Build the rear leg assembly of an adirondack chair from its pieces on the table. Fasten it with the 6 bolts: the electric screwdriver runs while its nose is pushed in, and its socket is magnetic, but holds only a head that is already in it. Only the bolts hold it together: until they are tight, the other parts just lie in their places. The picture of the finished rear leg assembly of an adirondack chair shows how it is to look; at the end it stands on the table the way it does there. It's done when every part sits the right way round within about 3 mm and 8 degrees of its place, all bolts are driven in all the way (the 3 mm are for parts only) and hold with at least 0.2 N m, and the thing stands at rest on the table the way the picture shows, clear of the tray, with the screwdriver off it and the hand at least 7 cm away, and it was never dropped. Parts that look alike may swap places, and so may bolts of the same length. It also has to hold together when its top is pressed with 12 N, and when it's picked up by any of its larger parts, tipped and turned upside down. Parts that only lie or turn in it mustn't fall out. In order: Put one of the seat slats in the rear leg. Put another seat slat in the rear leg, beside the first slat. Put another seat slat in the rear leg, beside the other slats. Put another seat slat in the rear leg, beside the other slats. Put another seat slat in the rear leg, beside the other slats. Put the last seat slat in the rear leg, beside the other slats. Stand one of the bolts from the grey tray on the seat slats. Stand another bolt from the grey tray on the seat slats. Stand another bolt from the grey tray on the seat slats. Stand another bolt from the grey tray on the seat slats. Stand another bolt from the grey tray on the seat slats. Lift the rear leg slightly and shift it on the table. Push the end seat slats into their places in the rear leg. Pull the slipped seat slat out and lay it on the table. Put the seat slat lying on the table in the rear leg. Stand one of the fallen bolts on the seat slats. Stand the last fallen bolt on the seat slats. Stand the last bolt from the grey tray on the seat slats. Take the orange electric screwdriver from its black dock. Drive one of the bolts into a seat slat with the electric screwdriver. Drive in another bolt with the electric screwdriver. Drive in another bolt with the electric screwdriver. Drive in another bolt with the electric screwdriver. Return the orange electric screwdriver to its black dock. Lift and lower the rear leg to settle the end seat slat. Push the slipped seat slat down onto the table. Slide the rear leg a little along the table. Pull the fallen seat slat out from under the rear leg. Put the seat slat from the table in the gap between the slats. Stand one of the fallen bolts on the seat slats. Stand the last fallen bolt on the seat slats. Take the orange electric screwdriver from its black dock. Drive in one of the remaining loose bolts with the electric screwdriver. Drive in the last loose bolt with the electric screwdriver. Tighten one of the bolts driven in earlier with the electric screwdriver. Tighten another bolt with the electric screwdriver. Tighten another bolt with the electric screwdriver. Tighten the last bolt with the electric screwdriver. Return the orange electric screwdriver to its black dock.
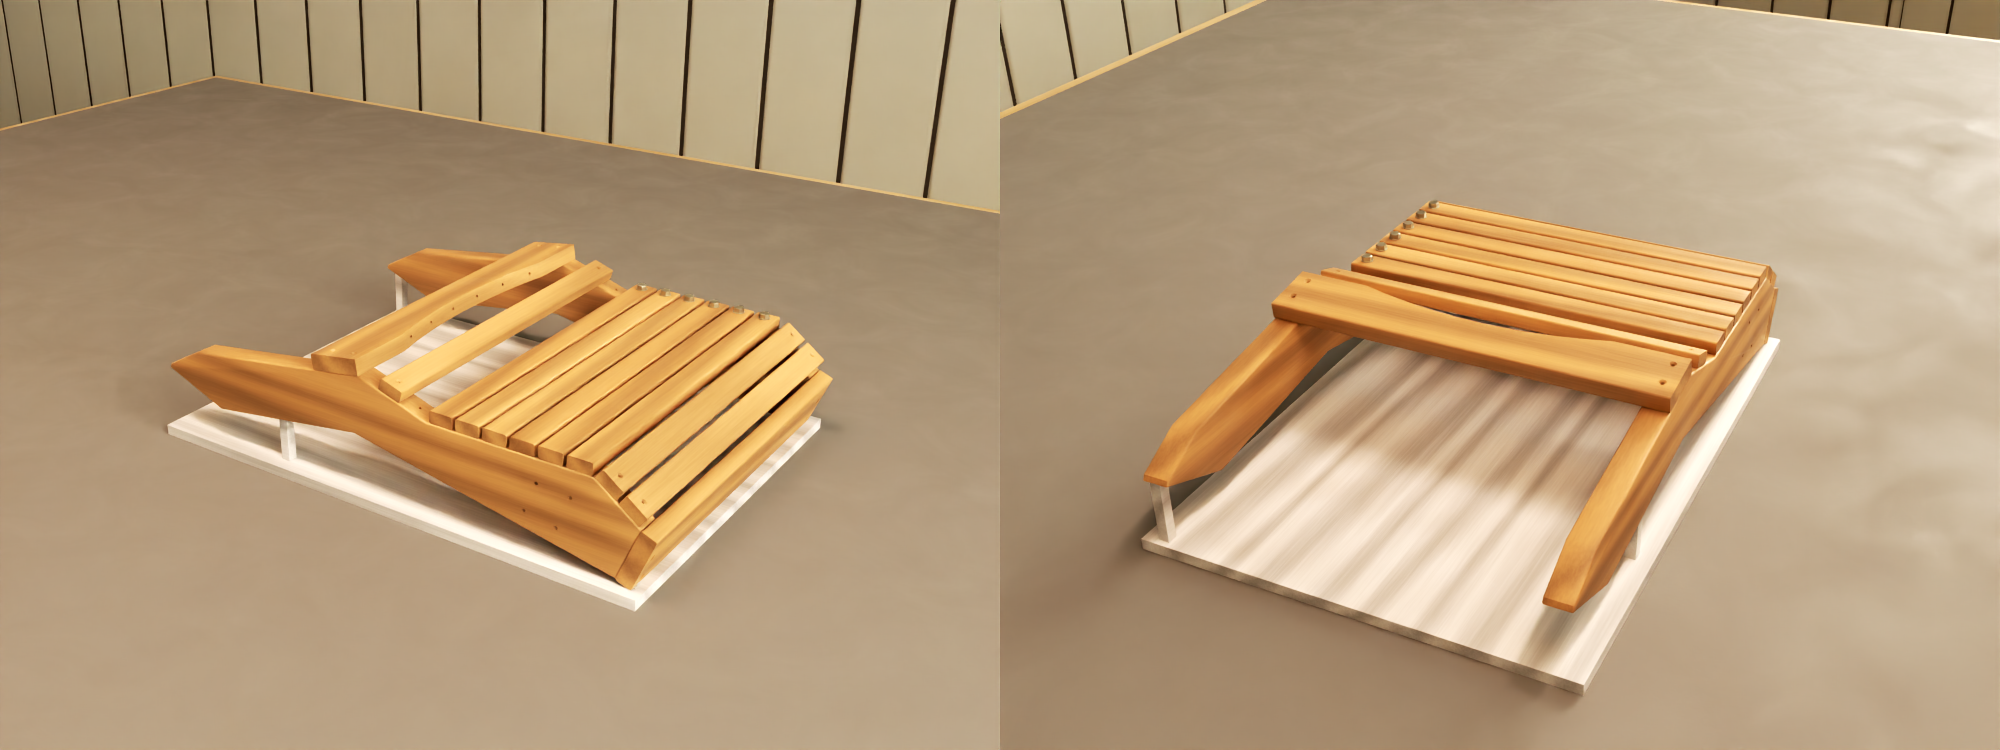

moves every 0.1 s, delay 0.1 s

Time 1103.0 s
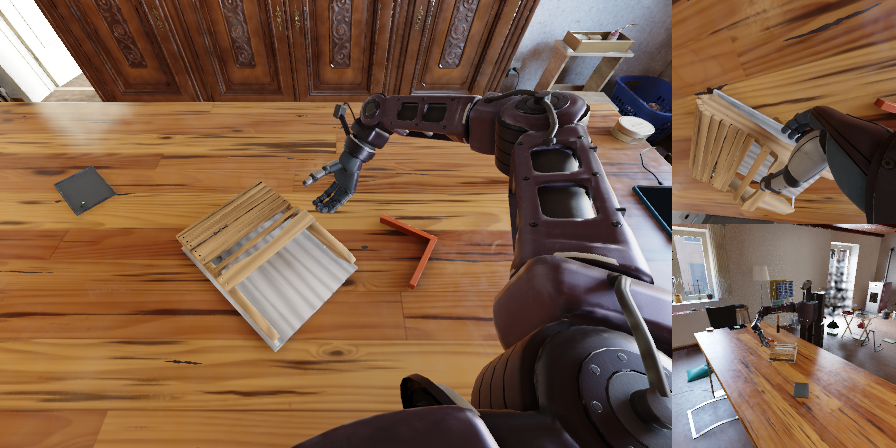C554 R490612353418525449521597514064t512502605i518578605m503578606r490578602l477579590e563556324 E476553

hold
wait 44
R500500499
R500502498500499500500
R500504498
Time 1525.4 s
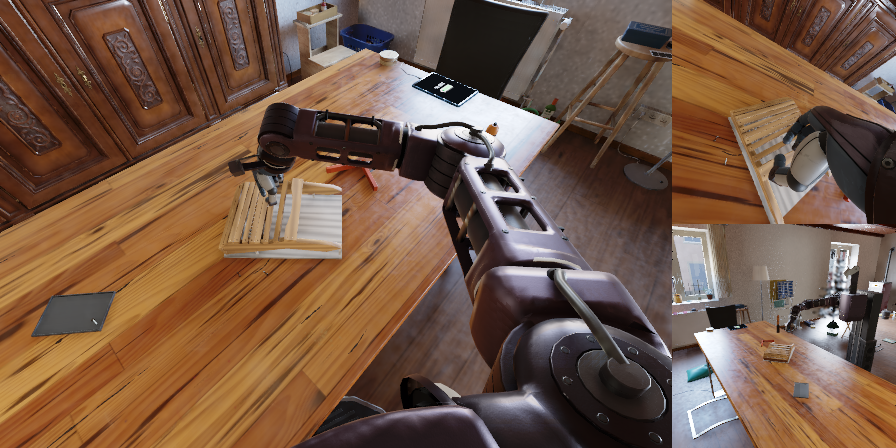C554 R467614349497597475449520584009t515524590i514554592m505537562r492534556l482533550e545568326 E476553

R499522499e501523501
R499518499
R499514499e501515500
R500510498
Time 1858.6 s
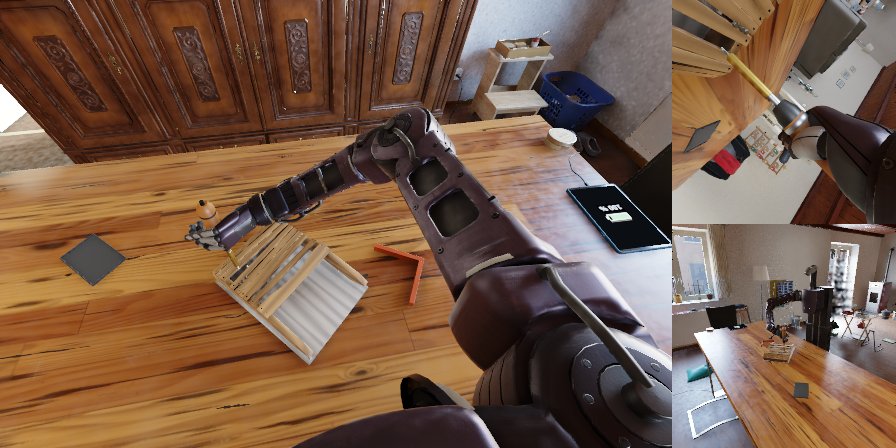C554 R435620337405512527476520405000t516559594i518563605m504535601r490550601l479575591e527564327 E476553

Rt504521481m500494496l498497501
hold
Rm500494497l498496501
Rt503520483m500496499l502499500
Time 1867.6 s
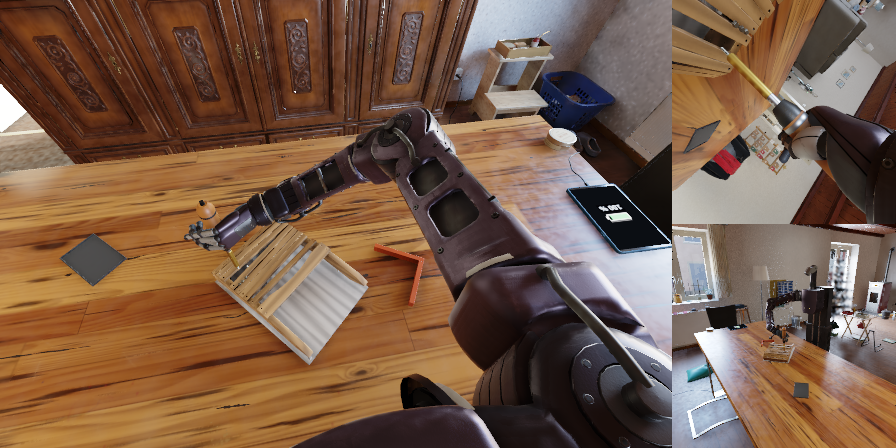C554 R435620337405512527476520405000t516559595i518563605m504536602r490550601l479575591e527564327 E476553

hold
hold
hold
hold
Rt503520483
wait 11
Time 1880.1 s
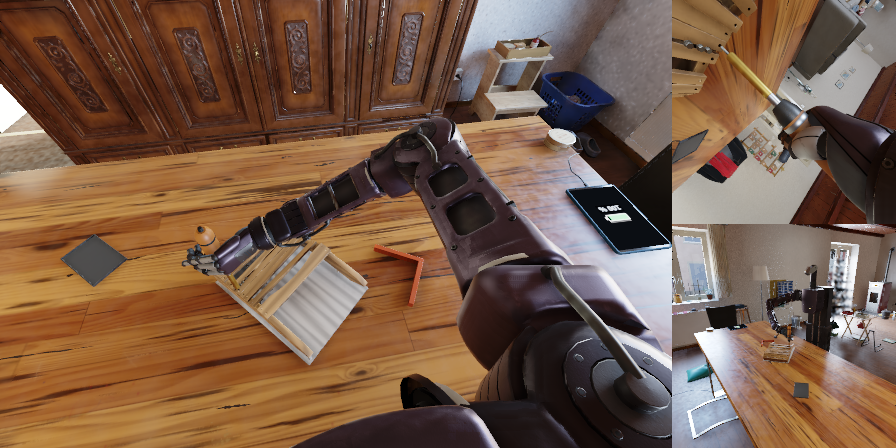C554 R437621324404512527475520405000t516559595i518563605m504535602r490550601l479576591e535568327 E476553

Rm500496498
hold
Rm500495497
hold
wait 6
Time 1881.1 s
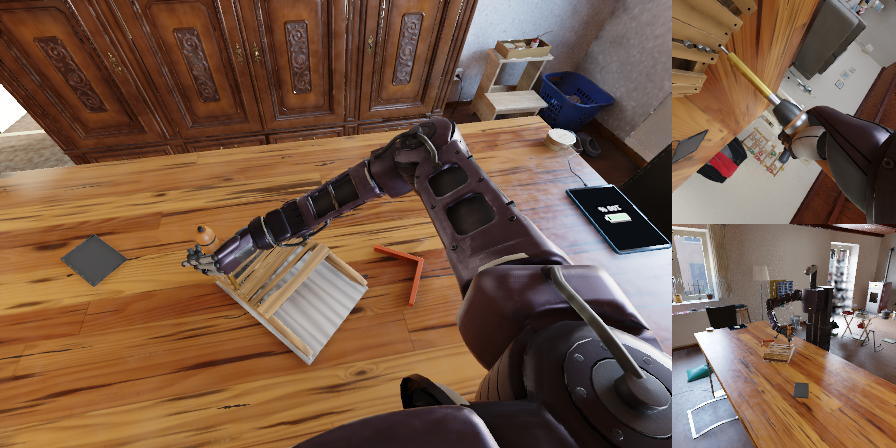C554 R437621324404512527475520405000t516559595i518563605m504535602r490550601l479577591e535568327 E476553

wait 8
Rl500502499
hold
hold
Rm500495497
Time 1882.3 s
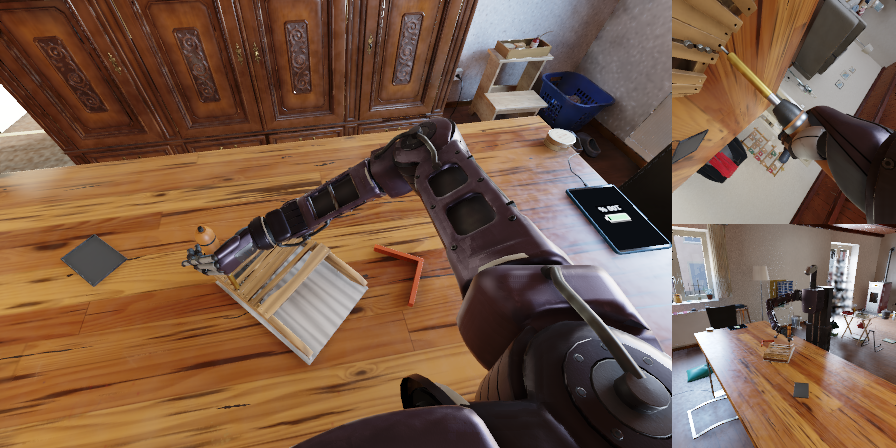C554 R437621324404512527475520405000t516559595i518563605m504535601r490550601l478576591e535568327 E476553

Rl500502499
hold
Rt503521481
hold
Rl501502499
Rt502521482
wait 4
Rt503521481
Rl500502499
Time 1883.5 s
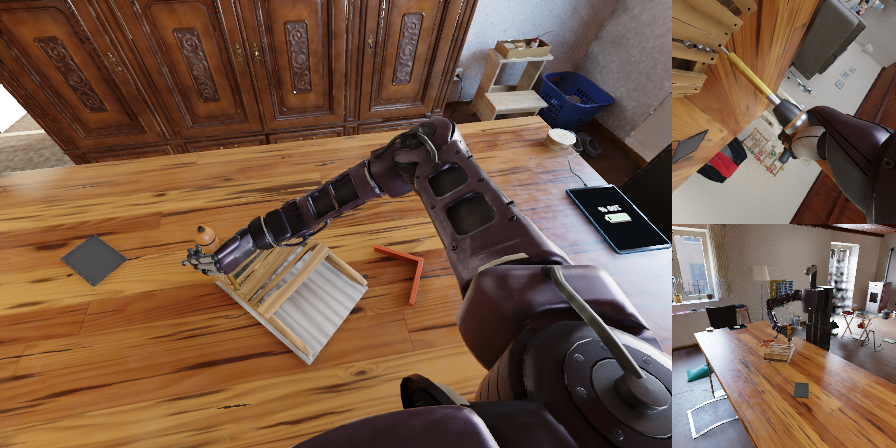C554 R437621324404512527475520405000t516559594i518563605m504535601r490550601l479575591e535568327 E476553

hold
Rt503521482
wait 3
R500499498
R501498498
R501499499
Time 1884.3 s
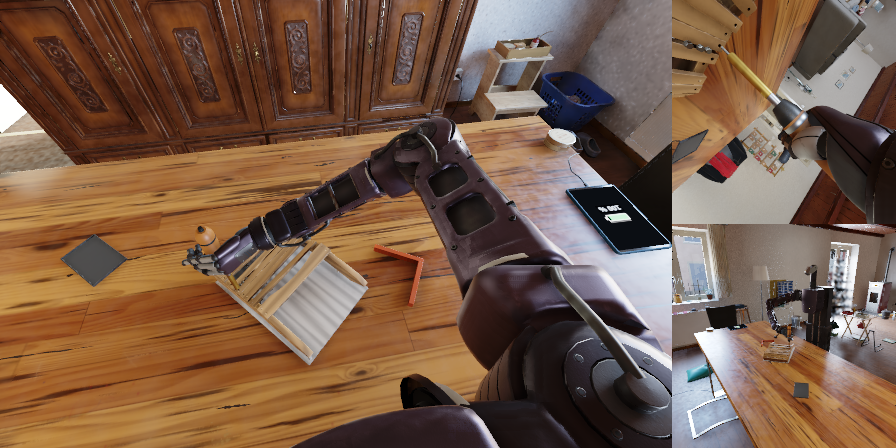C554 R437621324404512527475520405000t516559594i518563605m504535601r490550601l479575592e535568327 E476553

R500501499
R499503499
R499503498
R500502498
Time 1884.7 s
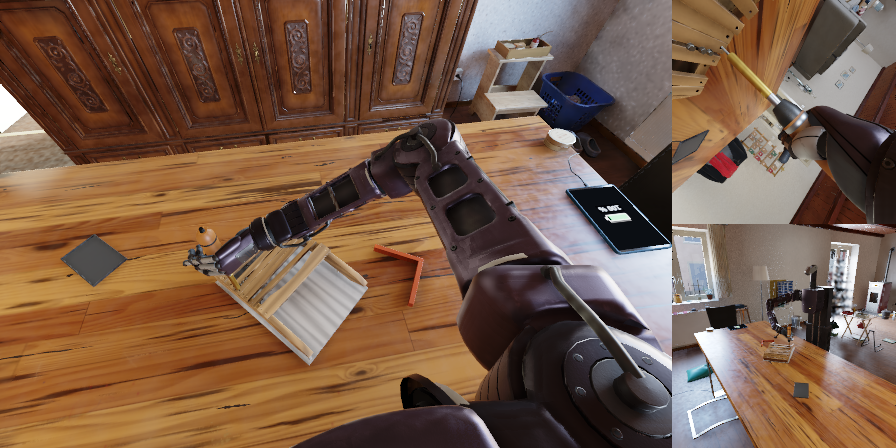C554 R437622324404512527475520405000t516559594i518563605m504535601r490550601l479575592e535568327 E476553

R500502498
hold
R499503499
hold
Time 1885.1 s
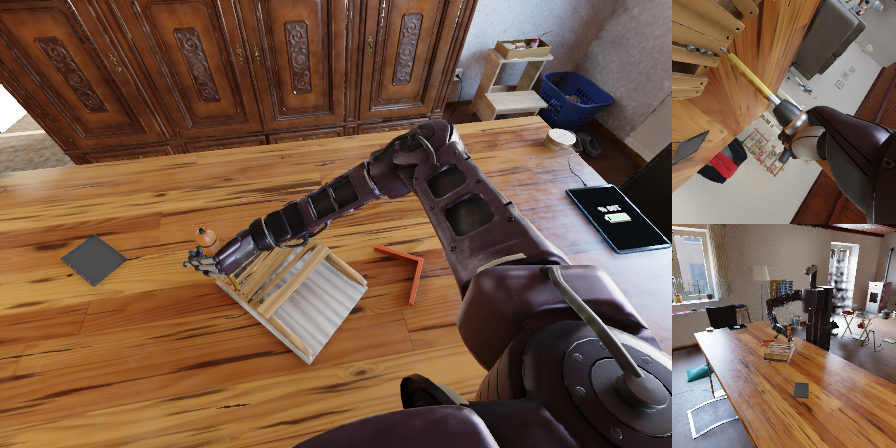C554 R437622324404512527476520405000t516559595i518563605m504535601r490550601l479575591e534568327 E476553

R500504499
hold
R500503499m500496498
hold
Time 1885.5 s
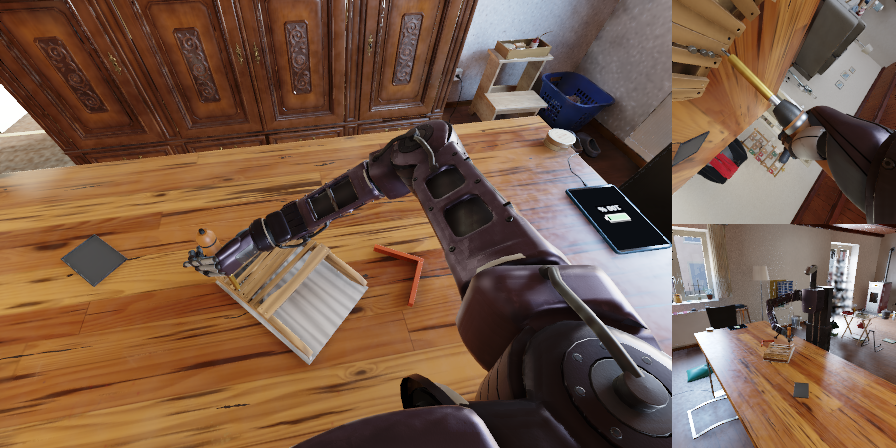C554 R437623324405513527476520405000t516559595i518563605m504535601r490550601l478575591e534568327 E476553

Rt503521481
hold
hold
hold
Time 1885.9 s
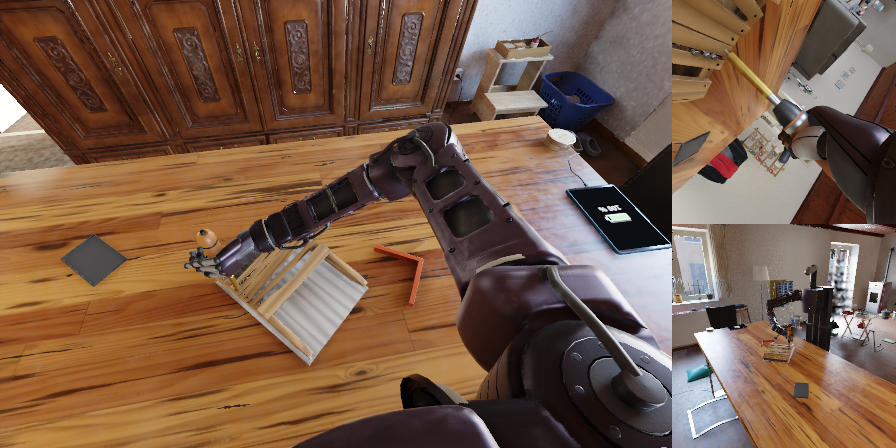C554 R437623324404512527475520405000t516559594i518564605m504535601r490550601l478576591e534569326 E476553

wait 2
R499499500
hold
R498499500
hold
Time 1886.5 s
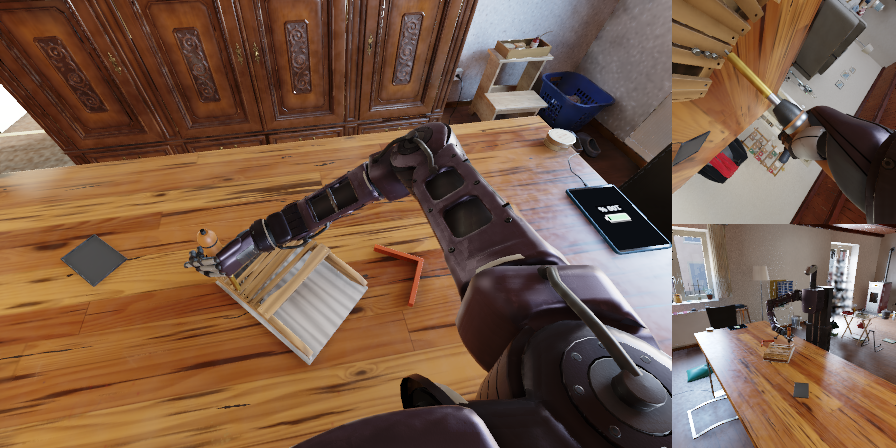C554 R437623325404512527475520405000t516559594i518564605m504535601r490550601l478576591e534569326 E476553

R498499499
R498499499t502520482
R498499500
R498499500500500500500
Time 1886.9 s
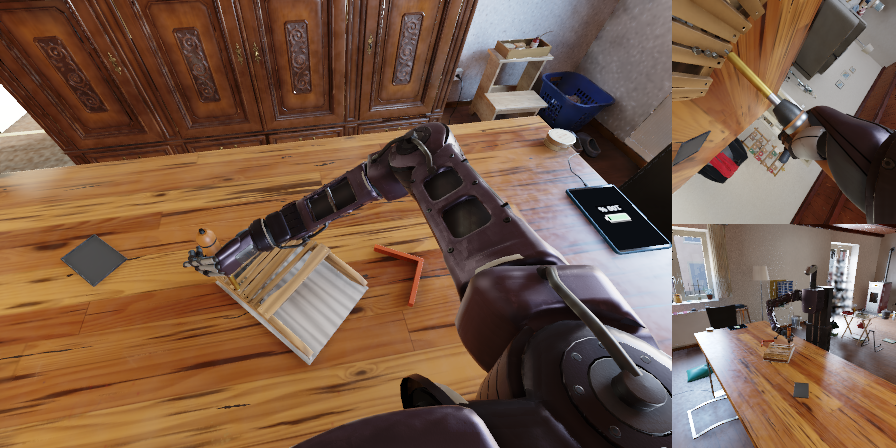C554 R437623325405512527475519405000t516559594i518564605m504535601r490550601l478576591e534569326 E476553

hold
R498499499
hold
R498499500
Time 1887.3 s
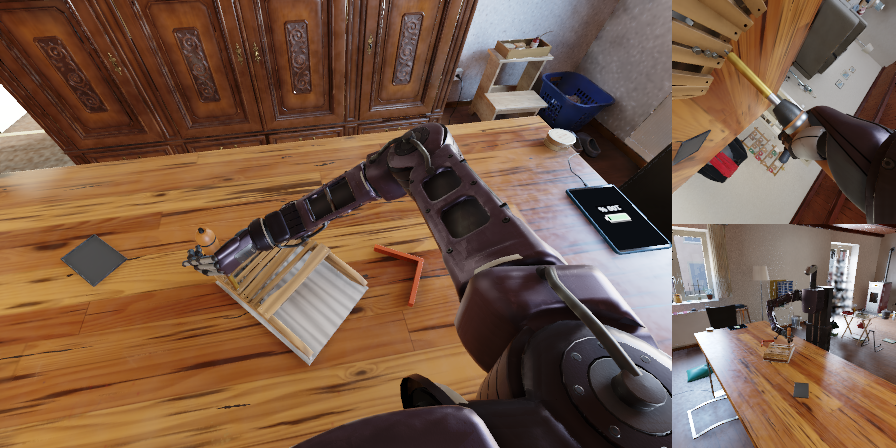C554 R436623325404511527475519405000t516560594i518564605m504535601r490550601l478576591e533569326 E476553

hold
R498499500
hold
R498499500
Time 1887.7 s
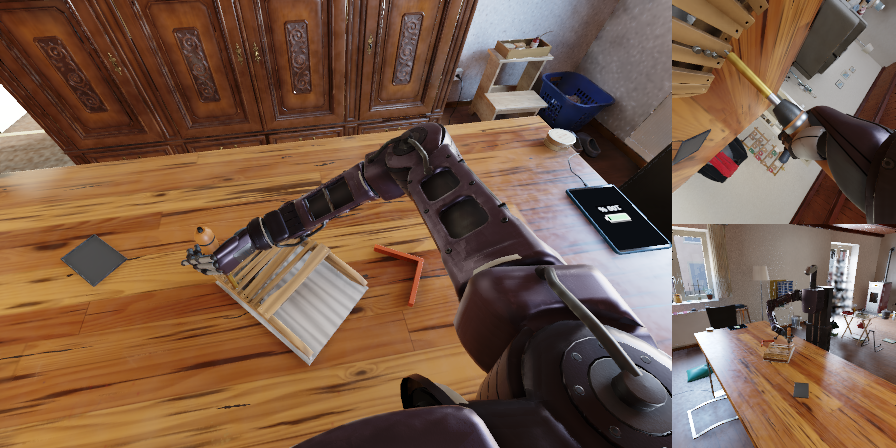C554 R436623326404511527475519405000t516560594i518564605m504535601r490550601l478576591e532569326 E476553

Rt503520483
R498499500
hold
R498499500
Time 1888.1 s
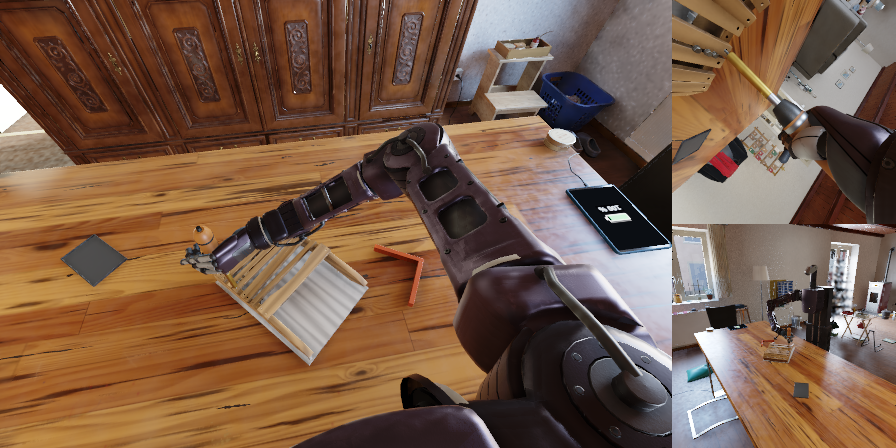C554 R435623326404511527475519405000t516559594i518564605m504535601r490550601l478576591e532569326 E476553

hold
hold
hold
Rt502521482
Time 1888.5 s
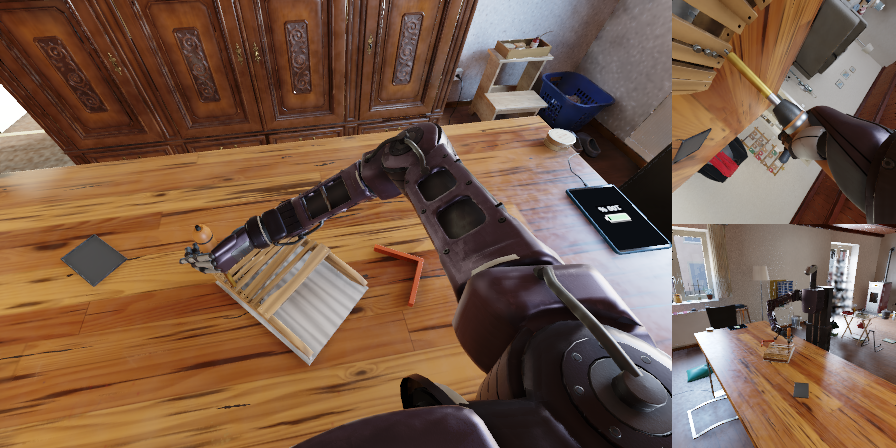C554 R435623327404511527475519405000t516559594i518564605m504535601r490550601l478576591e531569326 E476553

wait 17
Rt503521481
hold
hold
Rt503520482
hold
hold
hold
hold
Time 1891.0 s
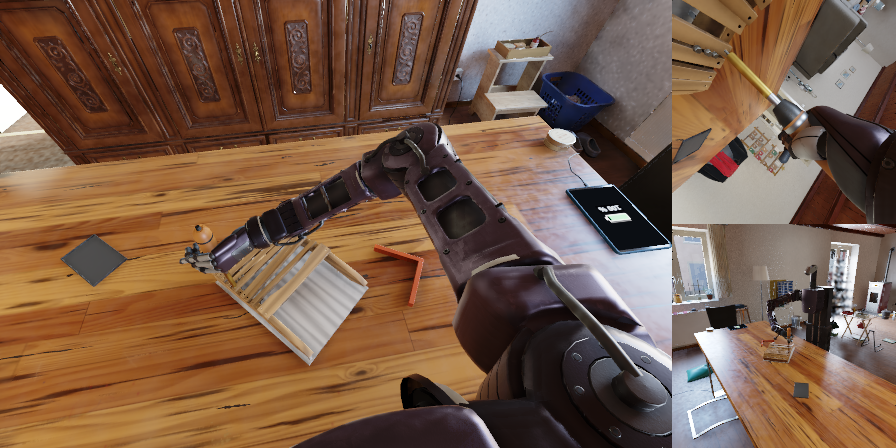C554 R435623327404511527475519405000t516560594i518564605m504535601r490550601l478576591e531569326 E476553

hold
hold
hold
Rt503520483
hold
hold
hold
Rt503521482
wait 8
Rl501502499
hold
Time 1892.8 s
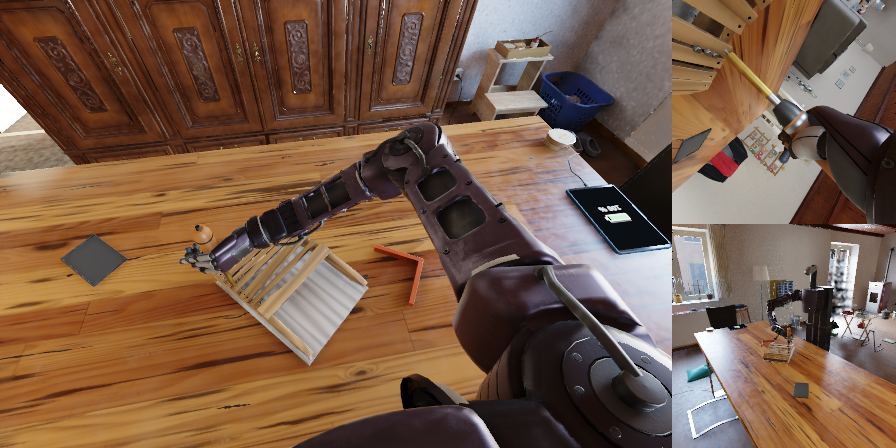C554 R435623327404511527475519405000t516559594i518564605m504535601r490550601l479576591e531569326 E476553

hold
hold
hold
hold
hold
hold
Rl500502499
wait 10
R499500498
R499501499
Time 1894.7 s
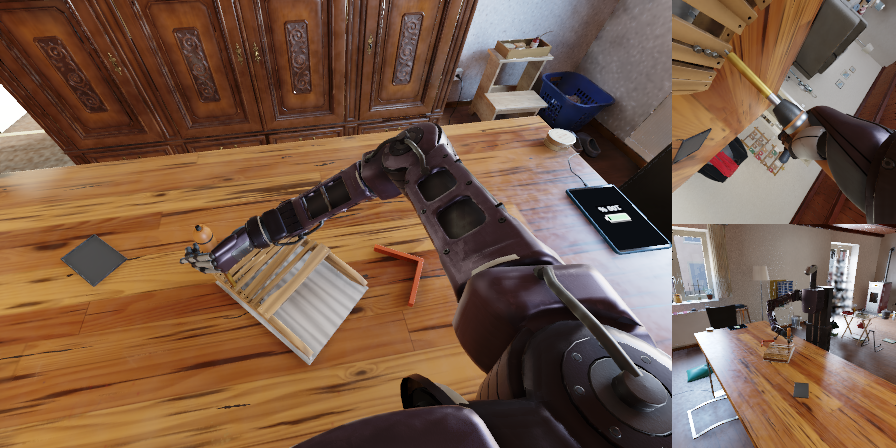C554 R435623327404511527475519405000t516559594i518564605m504535601r490550601l479575591e531569326 E476553

R499502499
hold
R500501498t503521481
R500502498
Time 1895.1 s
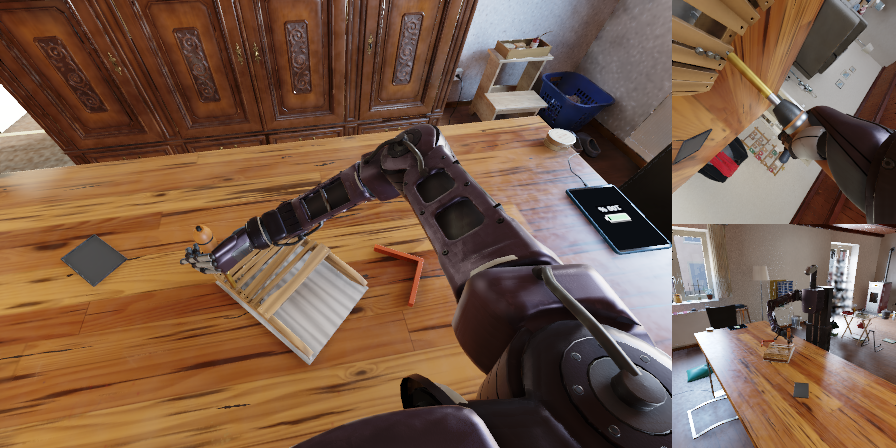C554 R434624327404511527475519405000t516559594i518564605m504535601r490550601l479576591e531570326 E476553

R500503498
R500503498
R500503498t503520482
hold
R499499499
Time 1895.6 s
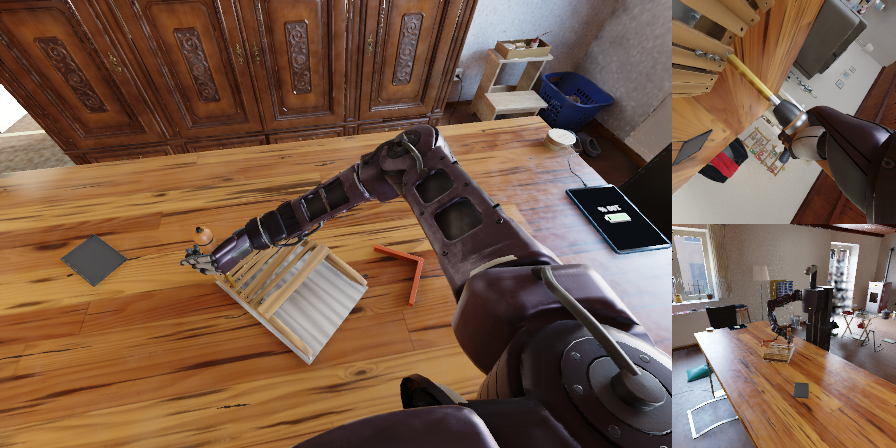C554 R434624327404512527475519405000t516559594i518564605m504535601r490550601l478576591e531570326 E476553

hold
hold
hold
hold
hold
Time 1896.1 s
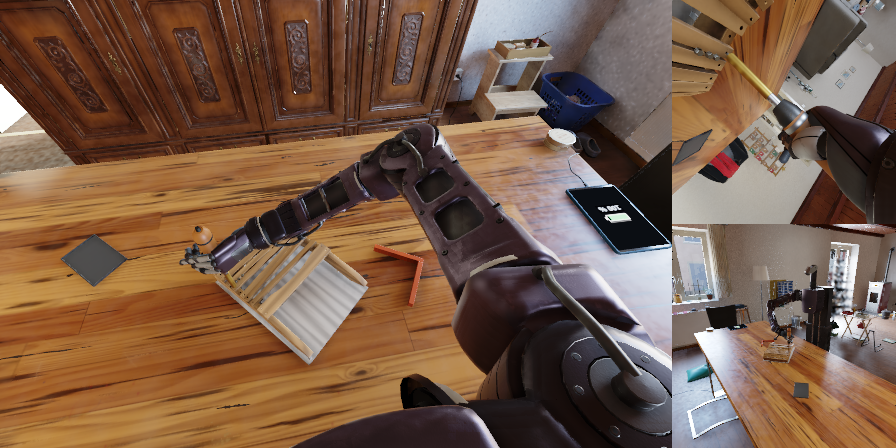C554 R434624327404512527475519405000t516560594i518564605m504535601r490550601l478576591e530569326 E476553

hold
hold
hold
Rt502520483
hold
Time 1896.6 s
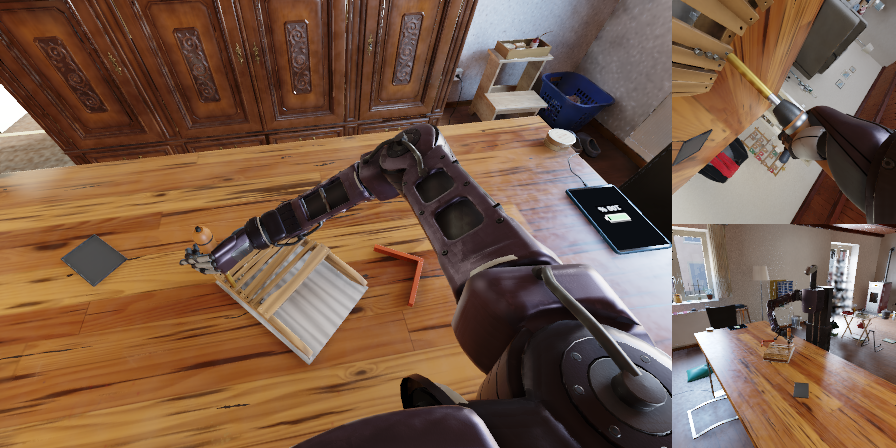C554 R434624327405512527475519405000t516559594i518564605m504535601r490550601l478576591e531569326 E476553

hold
Rm500495497
Rt503521482
hold
hold
Rm500496498
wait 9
Rt503521481
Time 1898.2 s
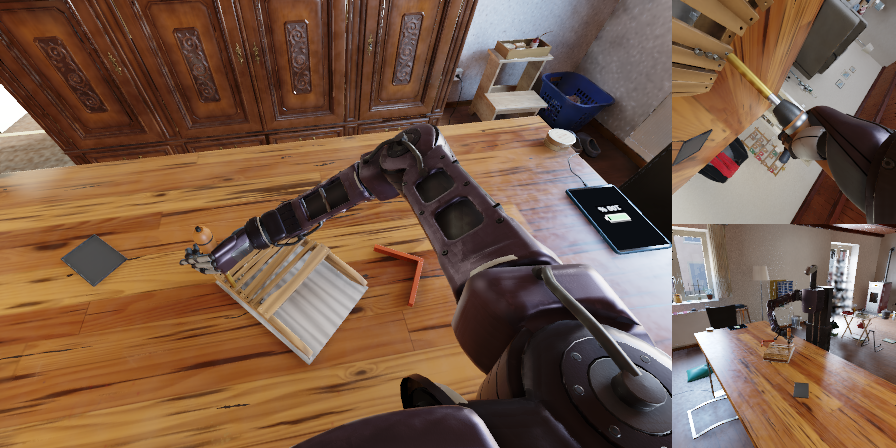C554 R434624327405512527475519405000t516560594i518564605m504535601r490550601l478576591e531569326 E476553

hold
hold
hold
Rt503520482
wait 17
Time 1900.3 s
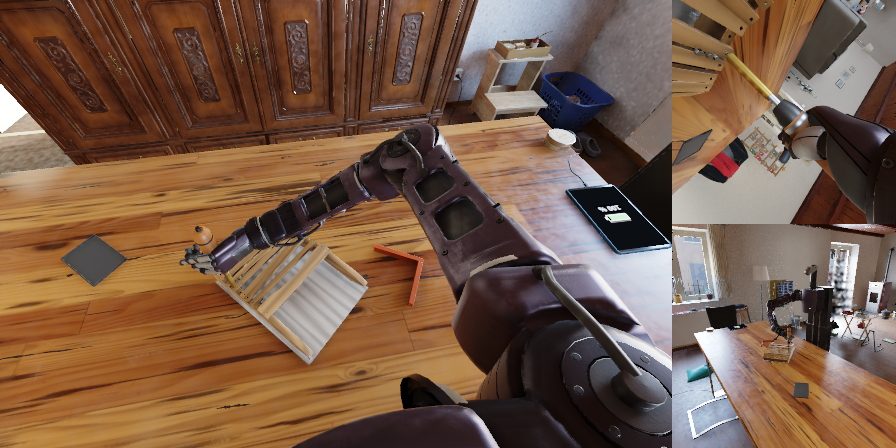C554 R434624327405512527475519405000t516560594i518564605m504535601r490550601l478576591e531569326 E476553

hold
hold
hold
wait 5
R500501499t503520483
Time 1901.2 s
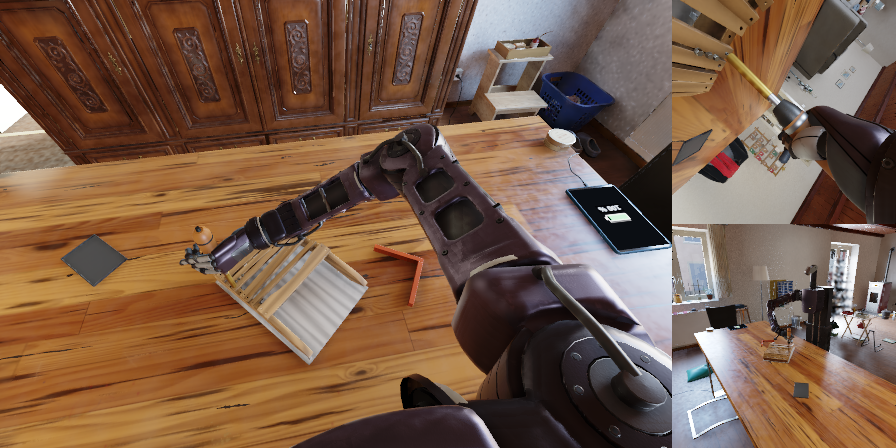C554 R434624327405512527475519405000t516560594i518564605m504535601r490550601l478576591e531569326 E476553

hold
R500502499
hold
R499502499t503521482
R499502499
R499503499
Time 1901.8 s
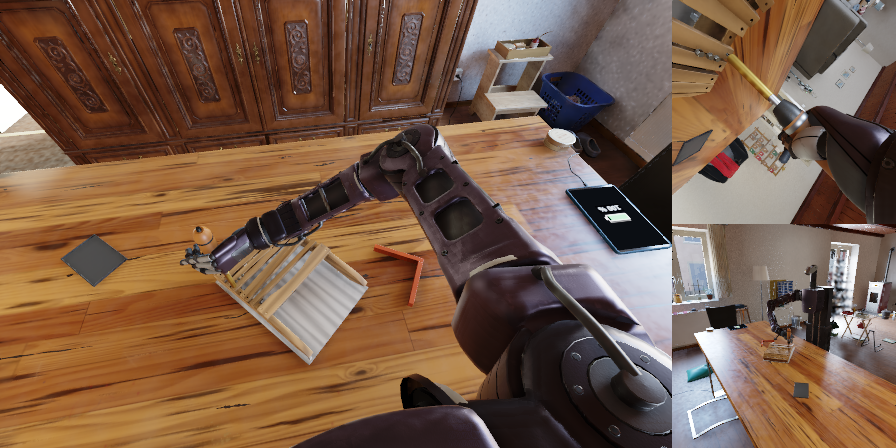C554 R434624327405512527475519405000t516559594i518564605m504535601r490550601l478576591e530570326 E476553

hold
R500503499
hold
hold
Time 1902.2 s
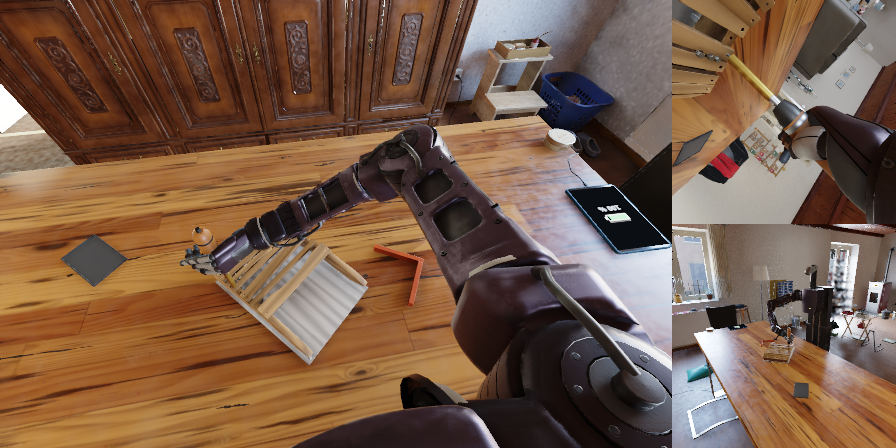C554 R434625327405512527475519405000t516559594i518563605m504535601r490550601l478576591e530570326 E476553

hold
hold
hold
hold
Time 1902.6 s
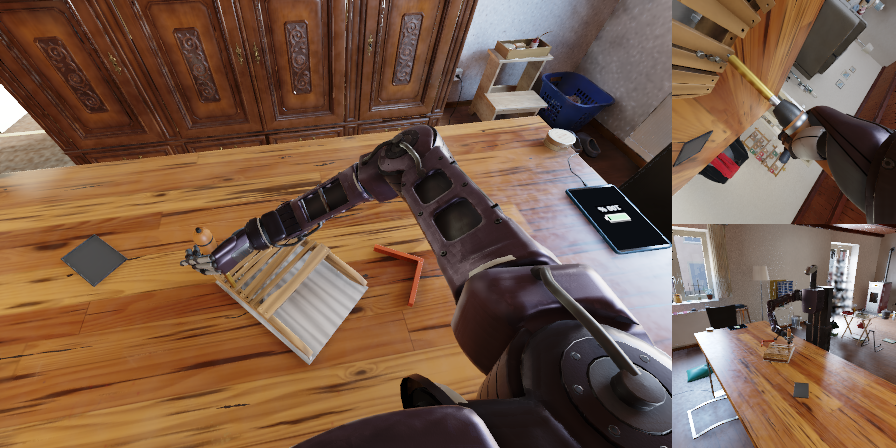C554 R434625327405512527475519405000t516559594i518563605m504535601r490550601l478576591e530570326 E476553

hold
hold
hold
Rt504521481
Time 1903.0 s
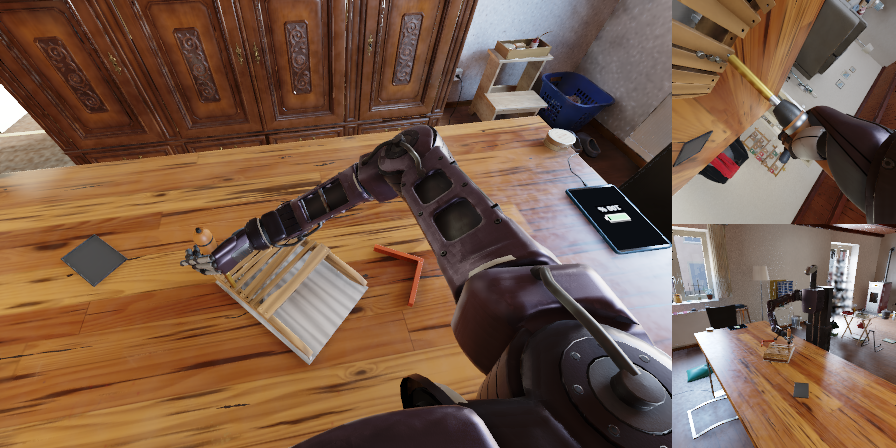C554 R434625327405512527476519405000t516559594i518563605m504535601r490550601l478576591e530570326 E476553

hold
hold
Rm500496499
hold
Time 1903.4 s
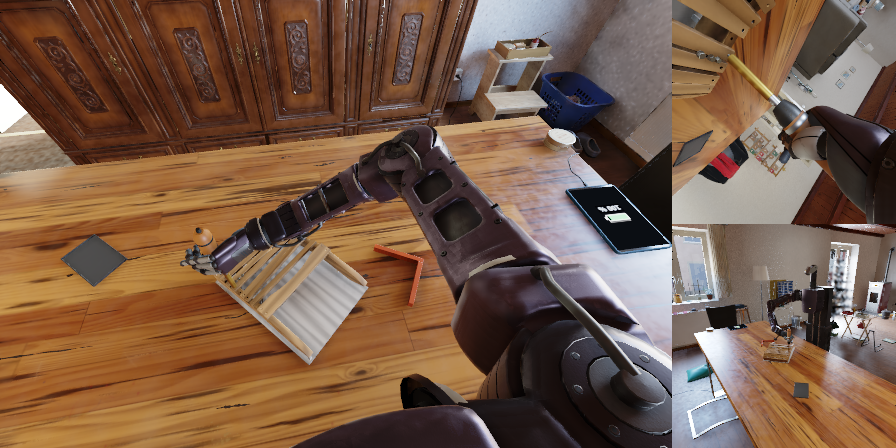C554 R434625327405512527475519405000t516560594i518564605m504535601r490550601l478576591e530570326 E476553

Rt503520482m500496498
Rm500494496
hold
Rm500495497
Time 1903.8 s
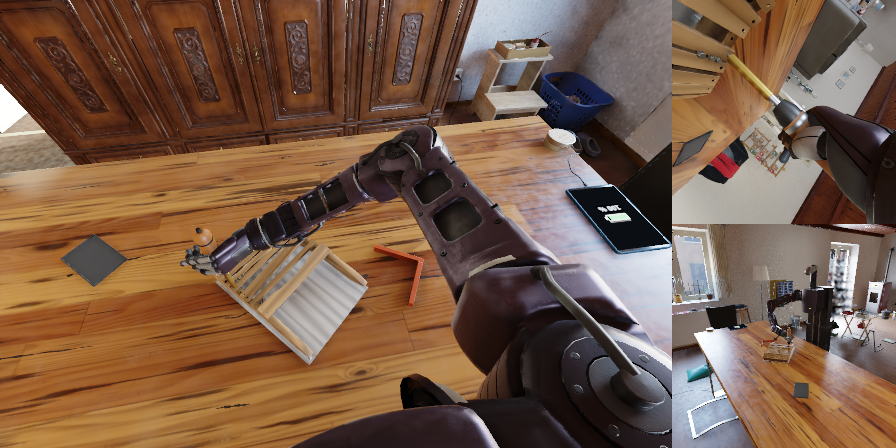C554 R434625327404512527475519405000t516560594i518564605m504535601r490550601l478576591e530570326 E476553

Rm500496498
Ri499491499
hold
hold
Rt503520483
hold
hold
Rt503521482
hold
Rl500502499
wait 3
Rl500502499
hold
hold
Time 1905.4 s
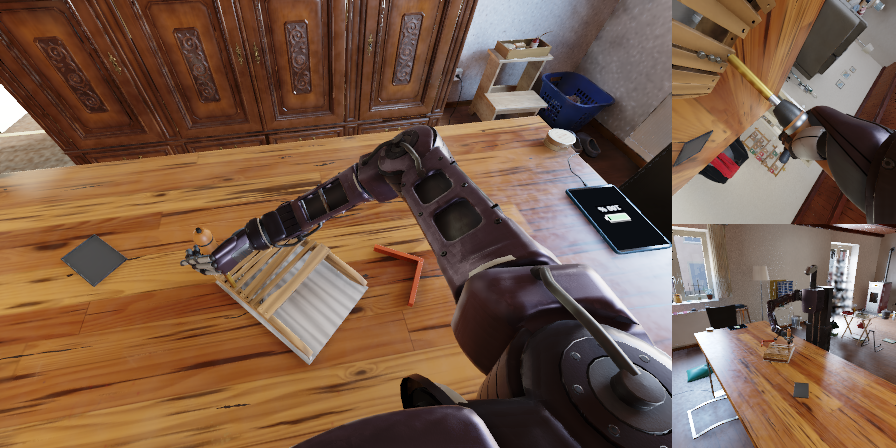C554 R434625327405512527475519405000t516559594i517564605m504535601r490550601l478575591e530570326 E476553

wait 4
Rl500502499
hold
hold
hold
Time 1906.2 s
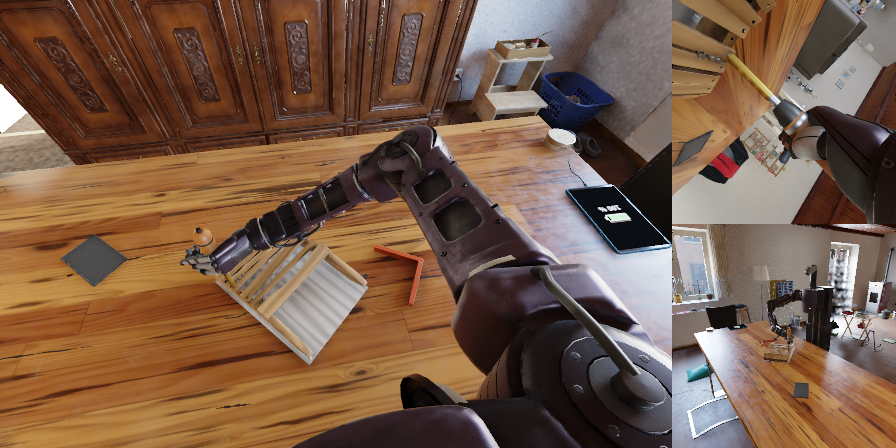C554 R434625327405512527475519405000t516559594i517564605m504535601r490550601l478575592e530570326 E476553

Rt504521481
hold
hold
Rt503520482
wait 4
Rl501502499
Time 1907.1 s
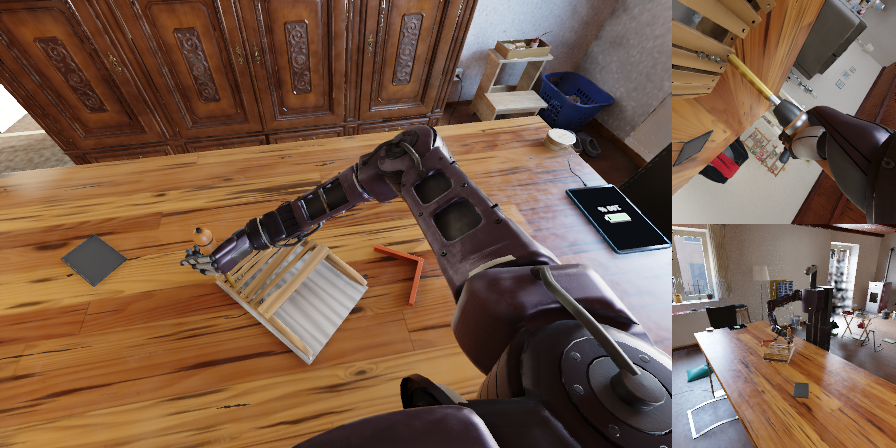C554 R434625327405512527475519405000t516560594i517564605m504535601r490550601l478575591e530570326 E476553

Rt503520483
hold
hold
Rl500503499
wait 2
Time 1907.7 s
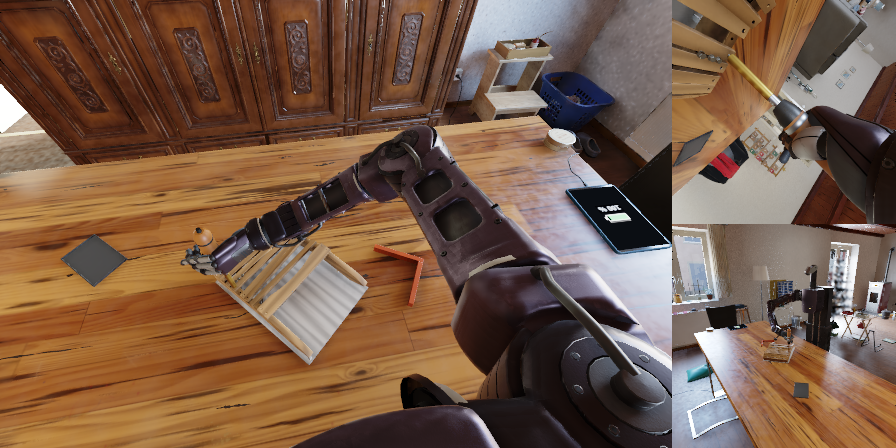C554 R434625327405512527475519405000t516559594i517564605m504535601r490550601l478575592e530570326 E476553

hold
hold
Rl500502499
hold
hold
Rt504521482i501491499
Rl500502499
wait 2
